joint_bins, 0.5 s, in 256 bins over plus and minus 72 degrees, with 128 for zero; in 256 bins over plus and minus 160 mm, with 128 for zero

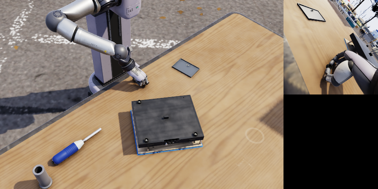R joints 142 78 22 121 -101 -37 26, 445 -232 758, -7 6 -100, 94 34 -4, 6, tips 15 25 90, 15 51 91, 5 38 55, -9 35 49. Torso joints 623. Base. Camera 1144 -847 1788, -48 43 -77, 66 75 1

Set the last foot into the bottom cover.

137 130 142 126 146 108 118 13 127 127 129 128 129 129 128 127 130 128 127 130 130 128 128 128
